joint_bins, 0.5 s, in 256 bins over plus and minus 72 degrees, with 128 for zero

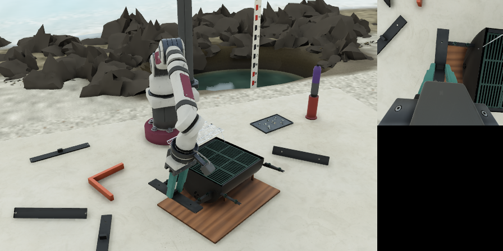R joints 6 59 58 -37 92 121, 474 -92 91, -24 -13 -96, -47 88 0, 25. Camera 1349 -300 773, -85 24 -47, 29 96 -3

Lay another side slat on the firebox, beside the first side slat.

133 125 124 124 133 109 69
